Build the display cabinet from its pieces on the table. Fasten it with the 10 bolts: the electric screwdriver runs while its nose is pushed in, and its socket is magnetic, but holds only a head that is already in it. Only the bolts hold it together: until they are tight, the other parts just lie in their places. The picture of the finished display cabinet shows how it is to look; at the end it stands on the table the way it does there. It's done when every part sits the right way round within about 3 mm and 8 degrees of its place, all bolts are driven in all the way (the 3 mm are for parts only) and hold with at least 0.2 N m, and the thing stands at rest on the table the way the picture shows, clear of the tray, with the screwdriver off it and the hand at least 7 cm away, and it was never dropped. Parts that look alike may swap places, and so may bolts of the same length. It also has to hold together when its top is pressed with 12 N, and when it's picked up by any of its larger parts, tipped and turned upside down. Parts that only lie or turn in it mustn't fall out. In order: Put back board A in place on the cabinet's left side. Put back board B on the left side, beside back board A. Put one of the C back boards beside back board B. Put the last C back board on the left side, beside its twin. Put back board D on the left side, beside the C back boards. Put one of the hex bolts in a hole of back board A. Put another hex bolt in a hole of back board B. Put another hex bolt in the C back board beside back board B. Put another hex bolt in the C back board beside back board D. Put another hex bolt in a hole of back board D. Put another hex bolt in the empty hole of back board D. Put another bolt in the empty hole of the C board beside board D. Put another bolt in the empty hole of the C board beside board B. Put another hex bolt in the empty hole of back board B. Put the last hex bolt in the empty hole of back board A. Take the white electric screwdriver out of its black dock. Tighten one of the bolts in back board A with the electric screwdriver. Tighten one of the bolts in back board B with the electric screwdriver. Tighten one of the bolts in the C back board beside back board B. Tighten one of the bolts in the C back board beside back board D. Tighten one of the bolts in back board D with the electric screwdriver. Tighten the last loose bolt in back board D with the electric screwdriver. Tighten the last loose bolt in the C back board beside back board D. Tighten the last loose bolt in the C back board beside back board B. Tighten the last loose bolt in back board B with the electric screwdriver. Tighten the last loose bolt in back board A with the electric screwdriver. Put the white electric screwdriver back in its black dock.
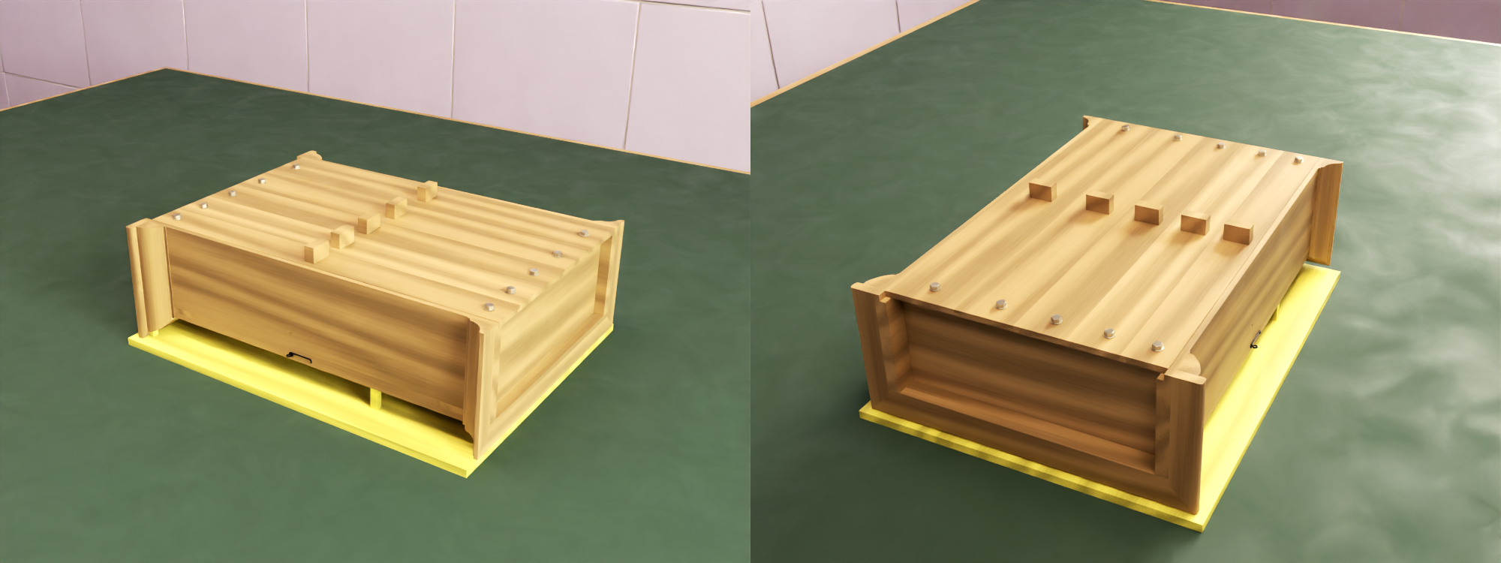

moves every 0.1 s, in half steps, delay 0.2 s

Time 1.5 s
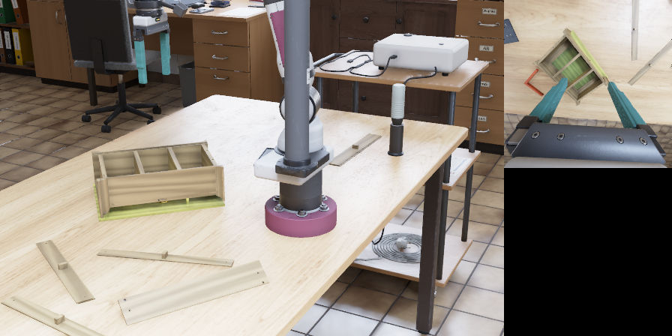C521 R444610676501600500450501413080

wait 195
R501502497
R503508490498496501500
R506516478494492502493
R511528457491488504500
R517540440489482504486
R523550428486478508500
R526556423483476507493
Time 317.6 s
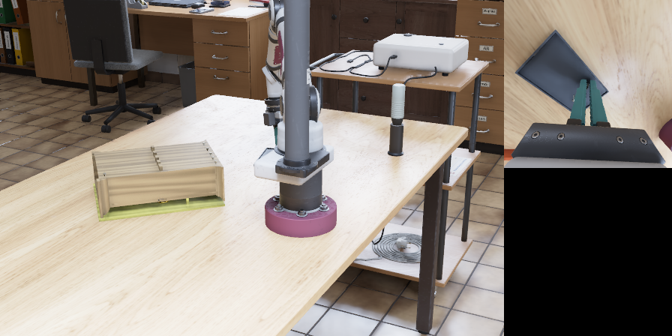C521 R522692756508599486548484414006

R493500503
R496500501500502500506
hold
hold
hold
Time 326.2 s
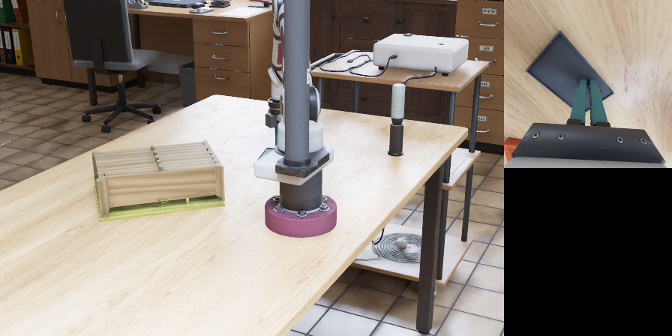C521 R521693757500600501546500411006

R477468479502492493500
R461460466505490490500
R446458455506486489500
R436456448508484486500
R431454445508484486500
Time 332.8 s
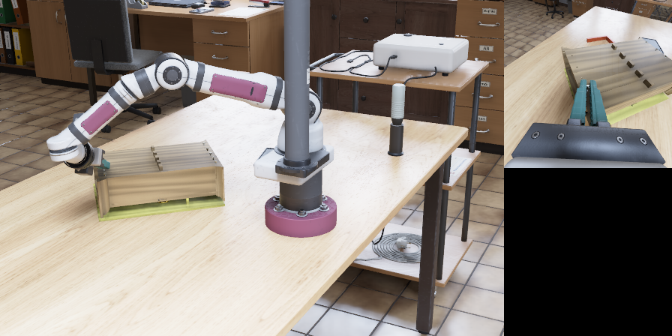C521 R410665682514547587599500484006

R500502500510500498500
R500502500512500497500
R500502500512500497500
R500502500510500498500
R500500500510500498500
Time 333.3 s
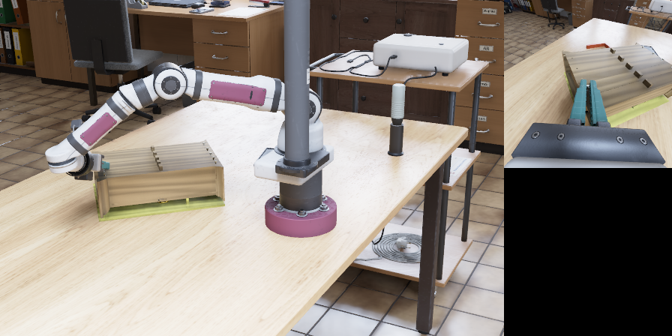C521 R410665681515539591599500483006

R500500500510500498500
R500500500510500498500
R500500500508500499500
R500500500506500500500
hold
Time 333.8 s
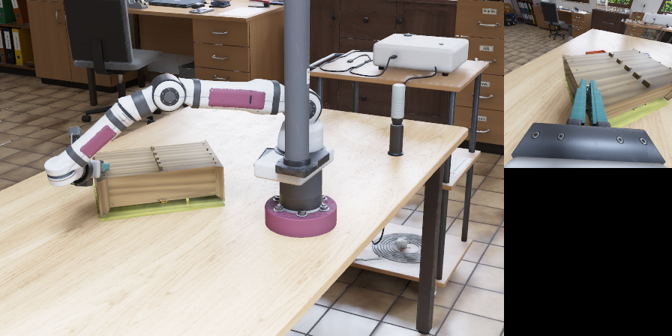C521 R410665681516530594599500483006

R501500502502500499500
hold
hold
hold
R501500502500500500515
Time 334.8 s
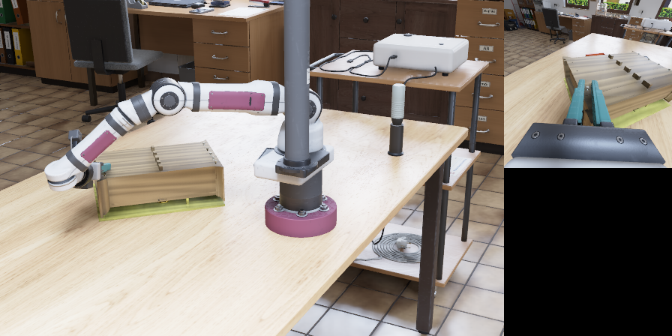C521 R410666681516527595599500483013

hold
hold
hold
hold
hold
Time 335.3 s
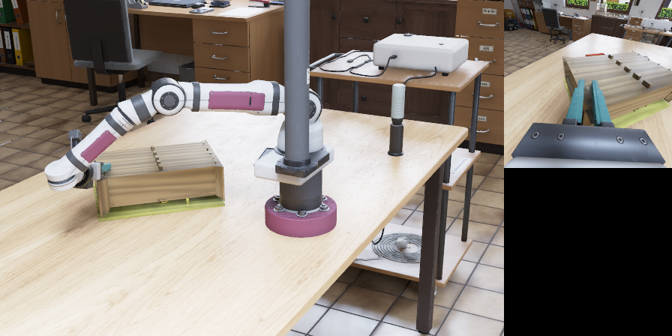C521 R410665681516527595599500483013

hold
hold
hold
hold
hold
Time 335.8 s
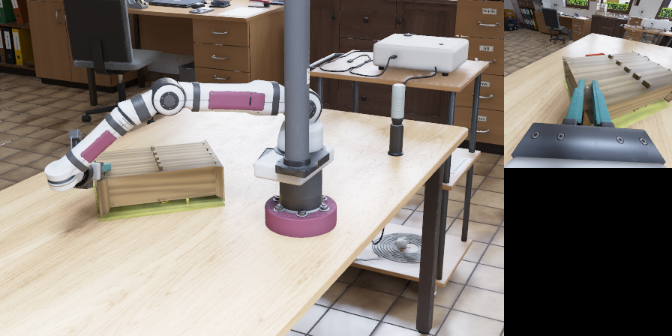C521 R410665681516527595599500483013

hold
hold
hold
hold
hold
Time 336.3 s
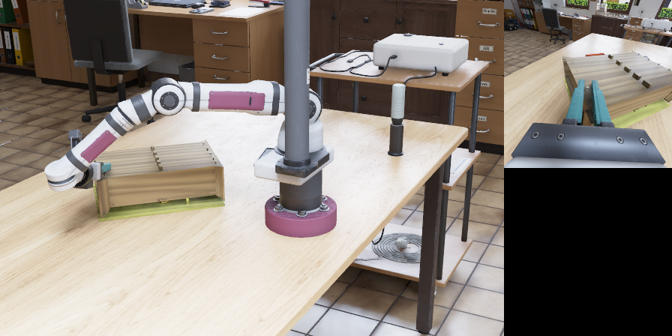C521 R410665681516527595599500483013

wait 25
R500498500
R503492501
R507484506498502501500
R517478521494508500500
R532474537487512501500
R547478555479518502500
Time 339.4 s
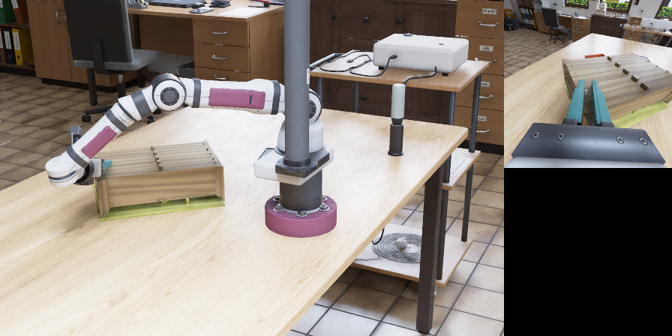C521 R411663682517528594598500482013

R561484566475524501504
R568492570474528504500
R573496570472528505500
R575496570472528507500
R579494570473528508500
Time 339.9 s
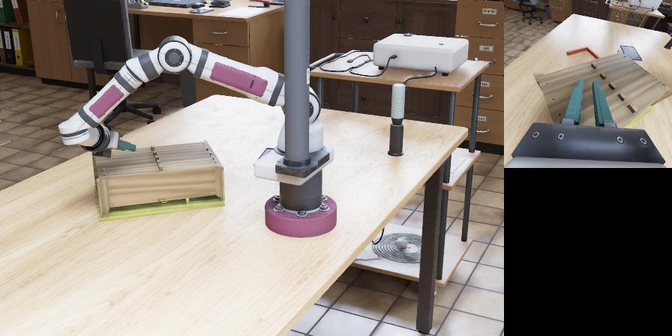C521 R425659698533547582593497464017

R581498569473528508500
R580502567474528510503
R579504565475528512500
R582506562475528514500
R585506559475528514500
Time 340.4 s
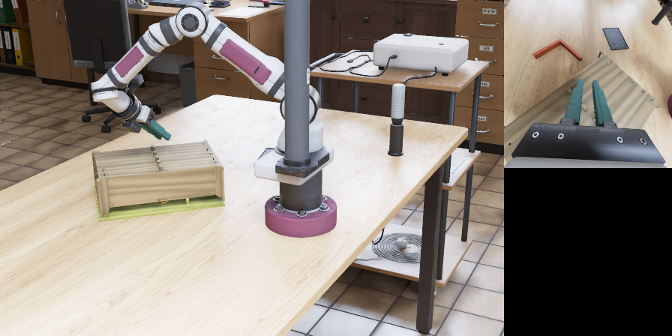C521 R446659717545568558582493444017

R588506555476528516497
R589512551479526517500
R587518547481526516500
R586526544481526516500
R585532542481526518500
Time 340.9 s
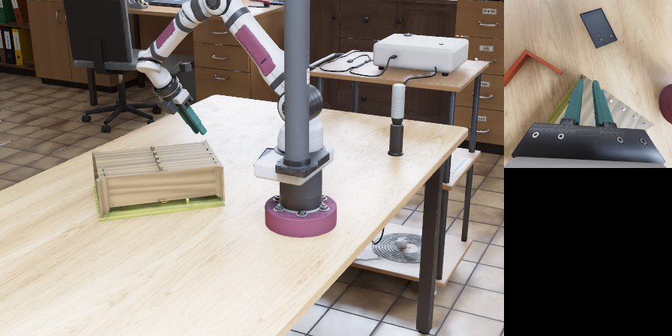C521 R469662731545585530567490427017

R586538539484524519500
R587542535484524519500
R586546533485524521500
R587546535487526520500
R587546535489526521500
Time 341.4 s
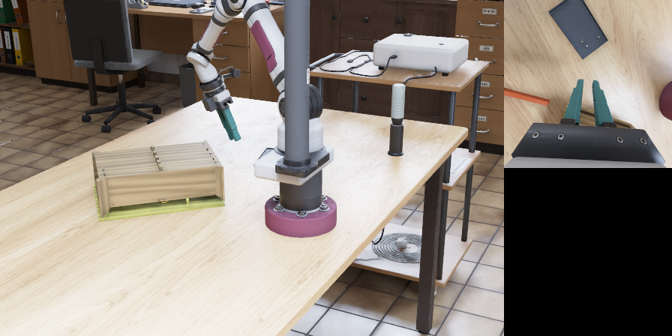C521 R494673742531595502549486414017

R587546530489524521500
R584540527491522521500
R576534524493520520500
R558528516495516515500
R536520509497510508500
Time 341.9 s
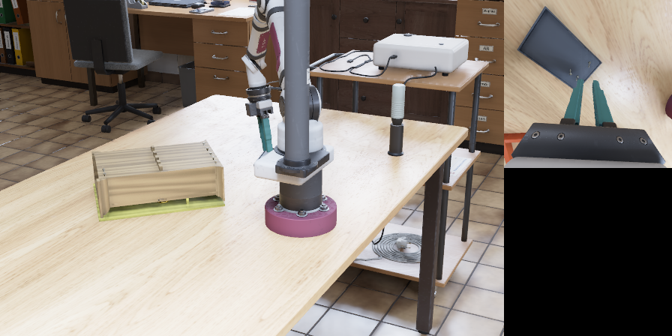C521 R514683749512599488534485407017

R517510506499504503500
hold
hold
R500500500
hold
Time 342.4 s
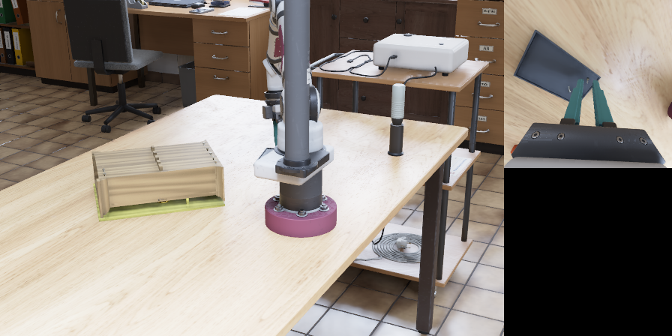C521 R520686750505599485529484405017

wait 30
R500502500500500500495
R501506497
R501514497
R501520497500498500500
R500522496
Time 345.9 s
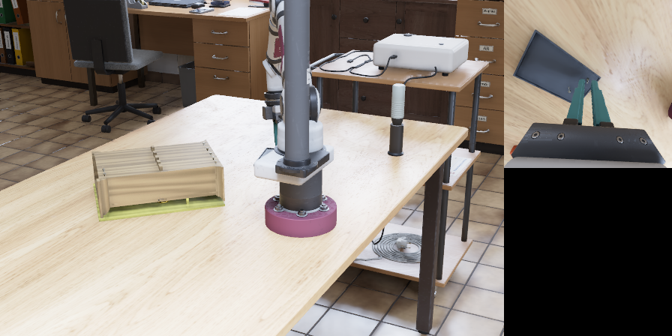C521 R520687750505599485529485405012

R501520497
R500514500
R500508500
hold
R500502500
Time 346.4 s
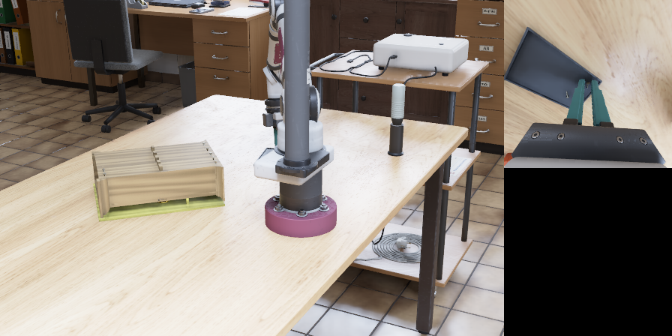C521 R521692750505599485529484406012

R500502500500500500495
hold
hold
R499502498
hold
R500502500500500500497
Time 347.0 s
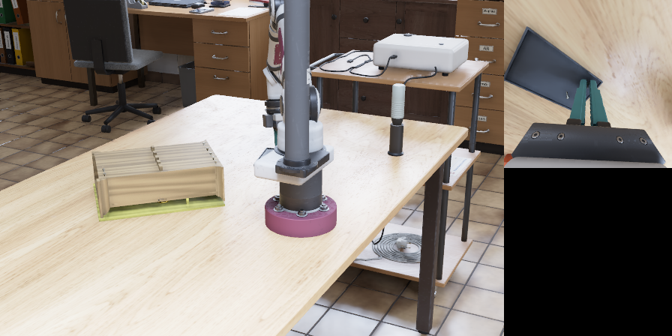C521 R521692750505599486529485406007

hold
R498500501
hold
R494500502
R493500503
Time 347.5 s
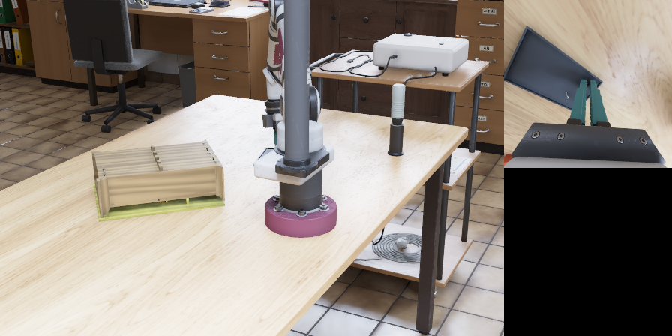C521 R520692750505599485529485406006

R493502505
R495502504500500500506
hold
hold
hold
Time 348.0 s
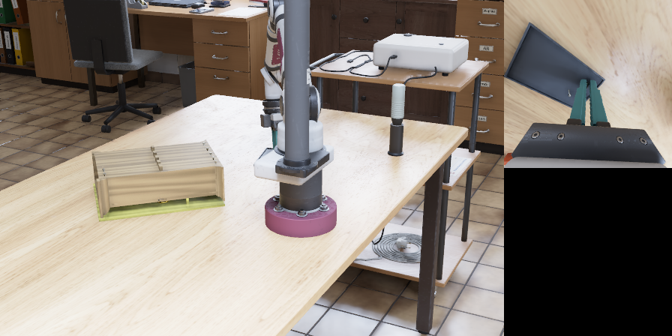C521 R519692750506599485530484406006

R499502503
R499498503
R499492503503500501504
R503486503510500503500
R508484503517500506500
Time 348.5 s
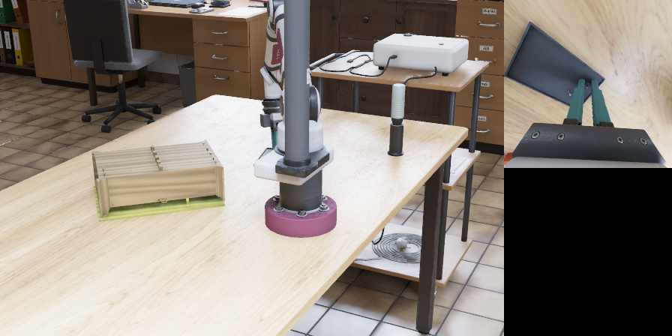C521 R519692750506599485530484406015

R508486503520500507500
R505490502517500506500
R504494500510500503500
R502496499504500500505
R500498500
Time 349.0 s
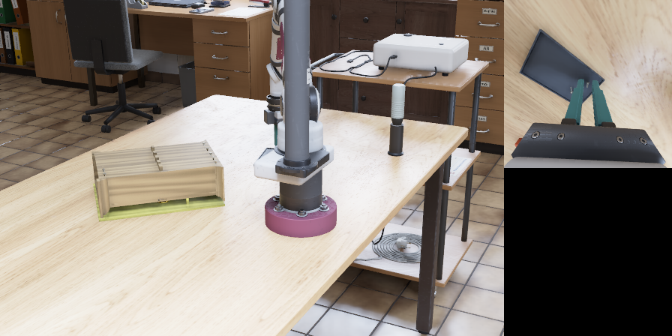C521 R520689751500600500530500405015

hold
R500502500500500500497
hold
R500500500
hold
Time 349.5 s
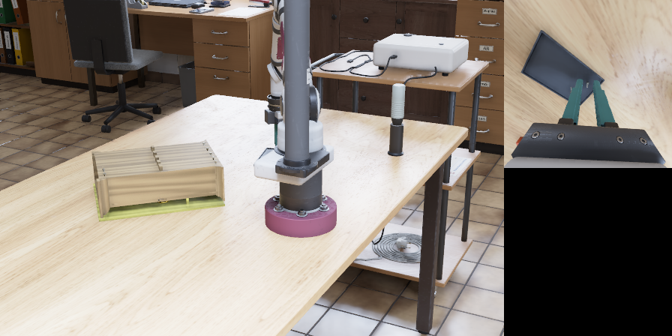C521 R520689751500600501530501405019

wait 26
R500502500500500500496
R500508500500498500500
R498514501498496501500
R498518501498496501500
R498518501
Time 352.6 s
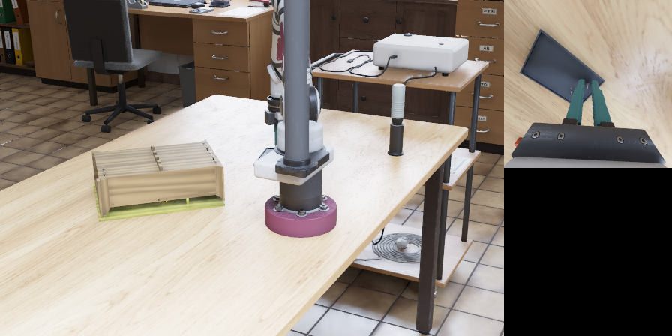C521 R520690751500600501531500405013

R500512500
R500506500
hold
hold
hold
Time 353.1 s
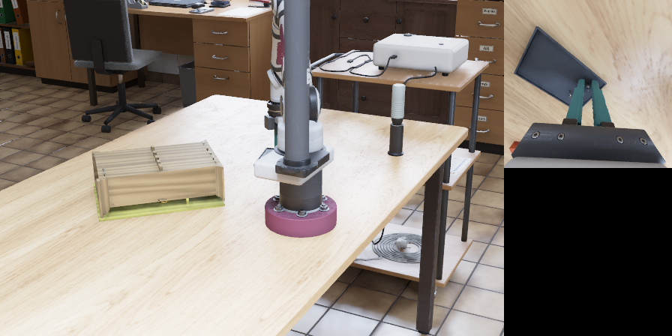C521 R520693751500600500532500405013

R500500500500498500487
hold
hold
hold
hold
hold
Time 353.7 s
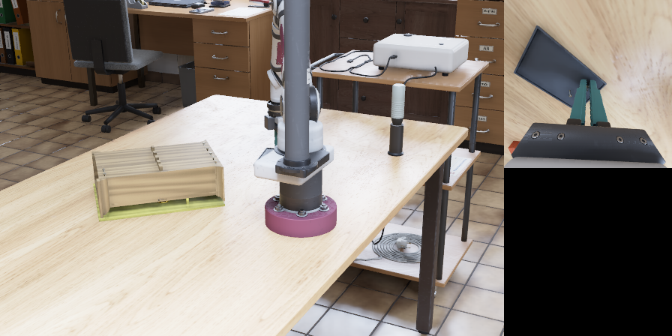C521 R520693751500600500533500406006

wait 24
R500496500
R495488498501500497500
R483476490502496495500
R469466480503492492500
R451460468505486490500
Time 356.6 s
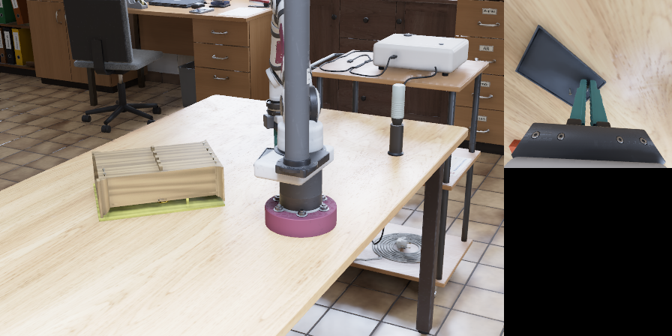C521 R518691750502600501534500406006

R435454459506482487500
R425452452505480485500
R423454451504478483500
R423454451506478483500
R425452452509480484500
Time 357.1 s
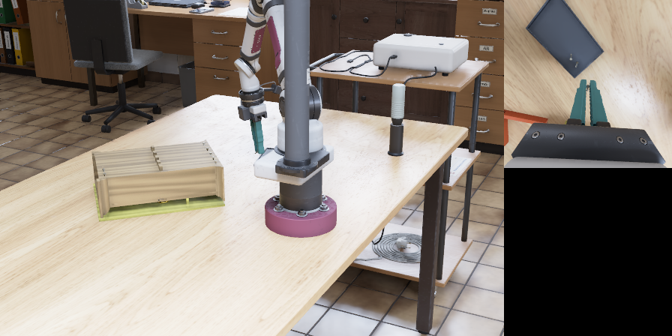C521 R504680741513599508547501412006

R427452451509480486500
R426452449508478486500
R426454448509478486500
R425458446509478486500
R423466446512478487500
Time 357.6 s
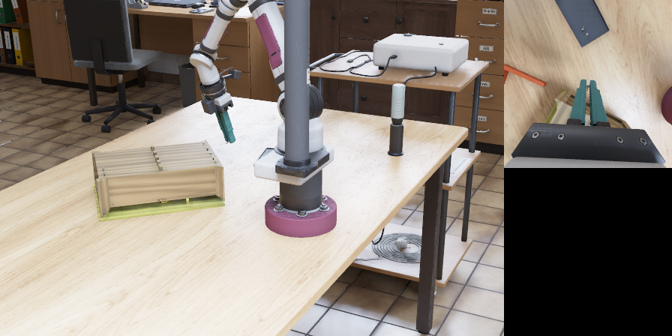C521 R485667728525594522564501423006

R420476445512478487500
R419486446514478486500
R416492445514476486500
R413496444516476487500
R413498444517476489500
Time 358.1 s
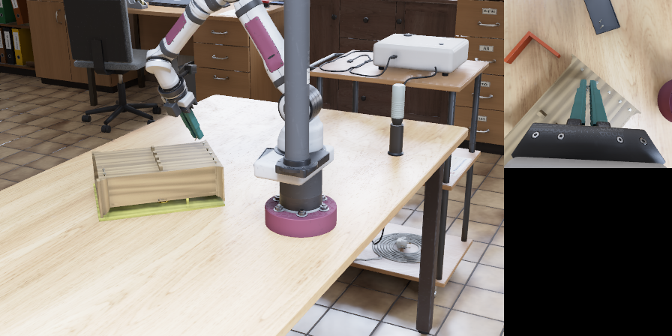C521 R464659714531586540578500438006

R413500444517474489500
R412500446518474491500
R414504446518474491500
R415508443519474493500
R413510444520474492500
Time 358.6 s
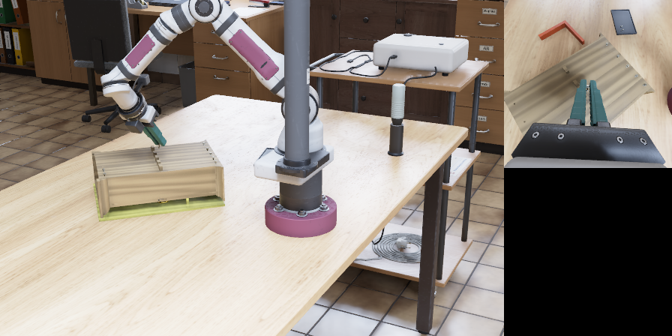C521 R441658700529574561590500457006

R414512446521474494500
R421514447519476495500
R433512455516480498500
R451510468512484497500
R469508480508490499500
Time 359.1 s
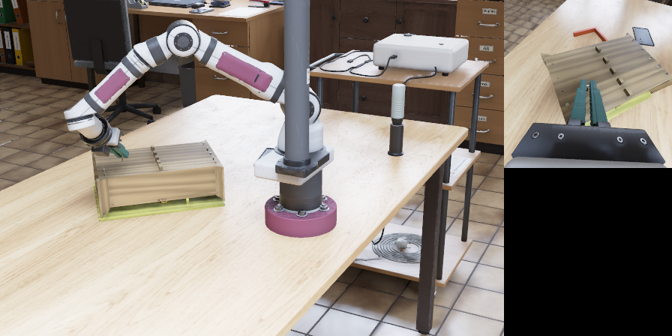C521 R420661686518560578597500477006

R483504490
R495502498500498500500
hold
hold
hold
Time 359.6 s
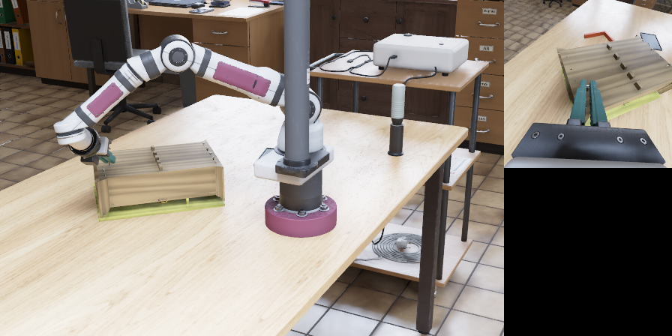C521 R414662682514556582599500483006

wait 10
R498500501
R492500512
R484500524
R478504530
R477508528
R481512523
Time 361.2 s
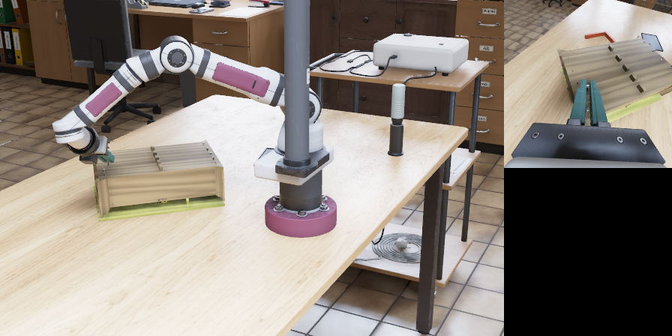C521 R412662684514556582599500483006

R487514516
R493512509
R498508505
R499504503
R501504502
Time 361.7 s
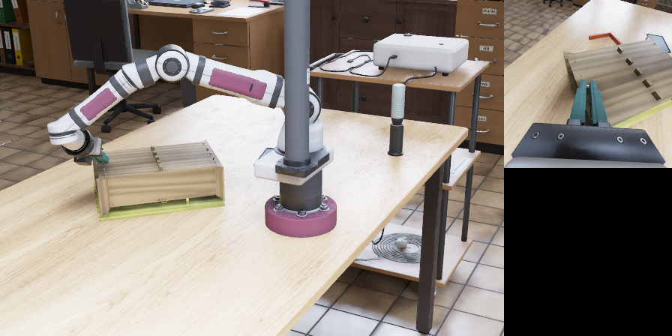C521 R408665690514556582599500483006

hold
R501504502
R501504504502500499500
R501504504504500500500
R500500500506500500500
R500500500510500498500
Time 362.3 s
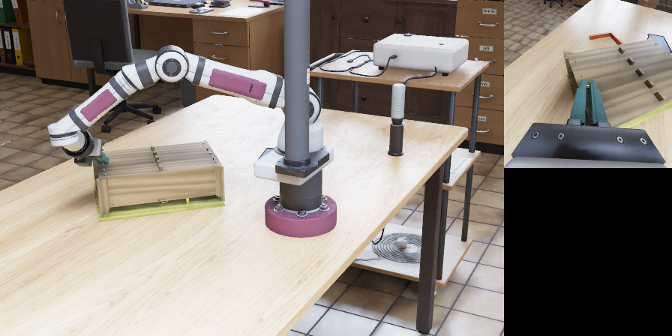C521 R408666690514555582599500483006

R500500500510500498500
R500500500510500498500
R500500500510500498500
R499500498512500497500
R499500498512500497500
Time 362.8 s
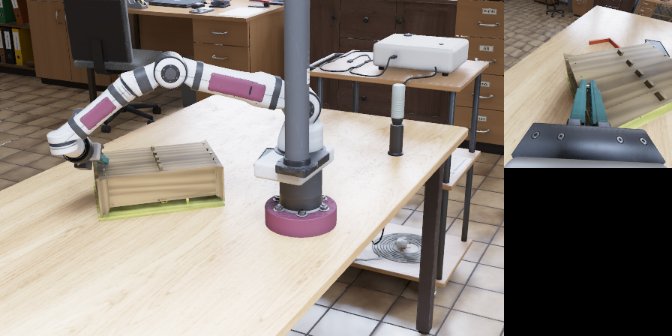C521 R408665690514549586599500483006

R500500500510500498500
R500500500510500498500
R499500498510500498500
R499500498510498498500
R500500500510498498500
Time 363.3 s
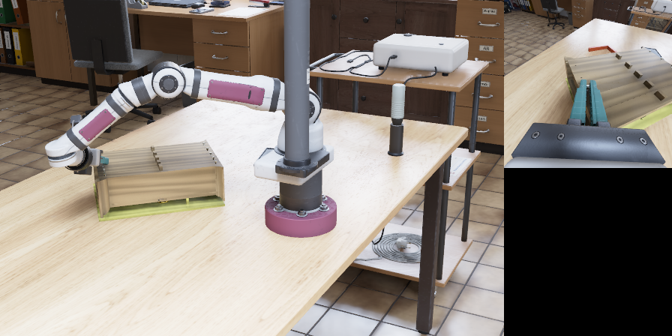C521 R408665690515540590599500483006

R500500500510500498500
R499500498510500498500
R499500498510500498500
R500500500508500499500
hold
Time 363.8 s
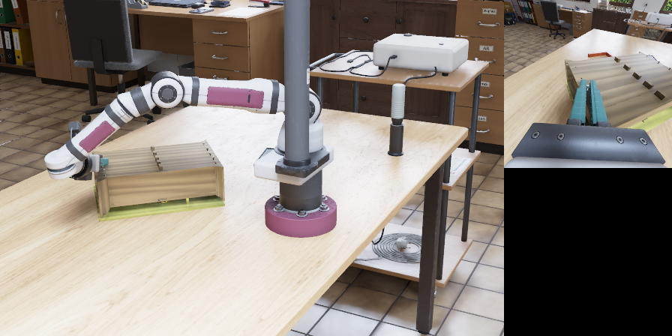C521 R408665689516530594599500484006

R500500500502500499500
hold
hold
hold
R500500500500500500514
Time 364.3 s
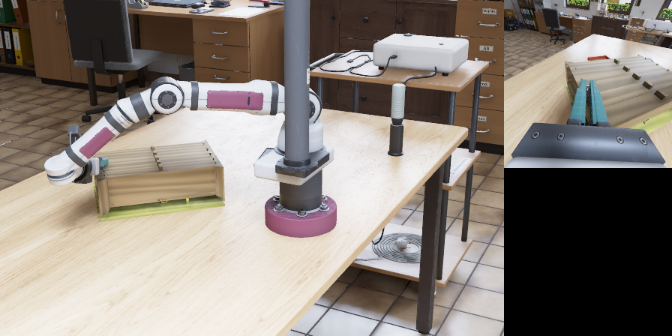C521 R408665689516527595599500484006

R500500500500500500507
hold
hold
hold
hold
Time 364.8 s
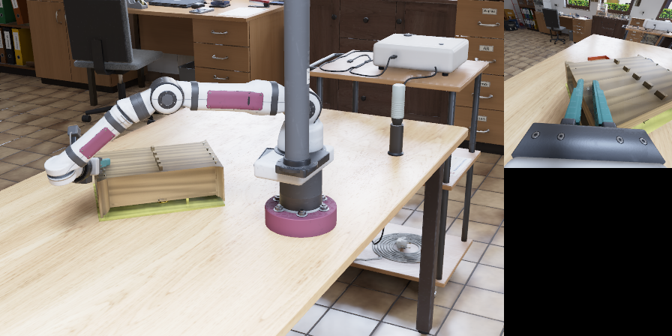C521 R408665689516527595599500484013

hold
hold
hold
hold
hold
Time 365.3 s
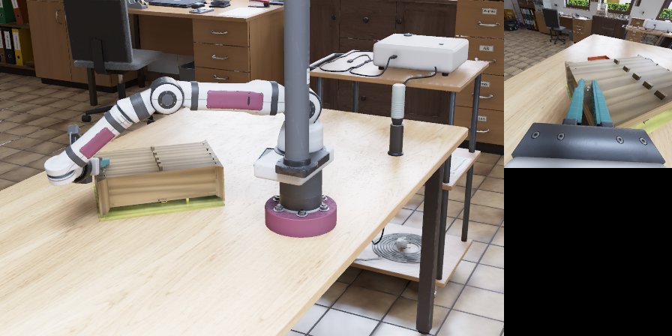C521 R408665689516527595599500484013

hold
hold
hold
hold
hold
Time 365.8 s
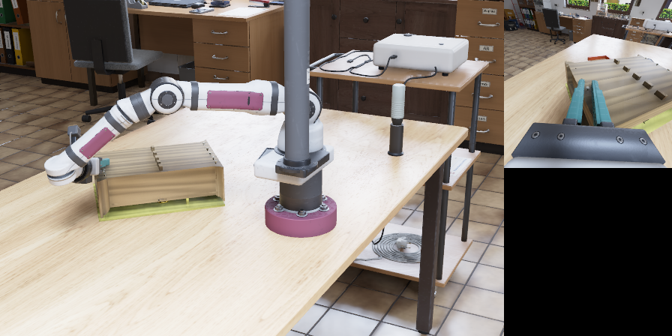C521 R408665689516527595599500484013

hold
hold
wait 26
R501496502
R503490503498502501500
R511480513494504500500
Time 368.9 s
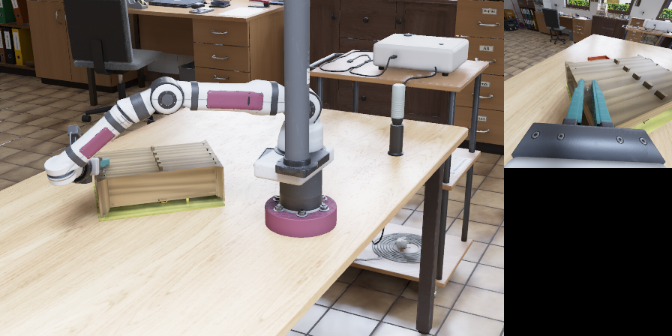C521 R408665689516527595599500484013

R524472527489508500500
R539476545483514500500
R552482557477520501504
R563490561473524502500
R567496562473524502500
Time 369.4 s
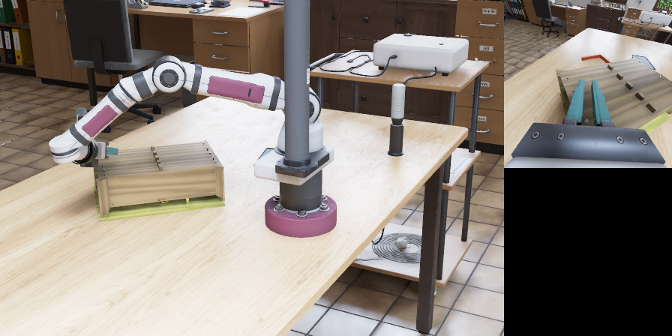C521 R414660697522536590597498477013

R572498562472524505500
R572500564472524505500
R574500561472524507500
R577500558472526507500
R578500555471526509503
